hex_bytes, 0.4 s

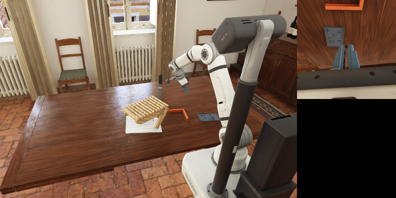R 268 661 1242, 42 90 10, -23 0 97, 6. Base. Camera 874, 0 50 86, 100 0 0

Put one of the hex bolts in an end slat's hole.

B998295AC901A33A81FFD800800800
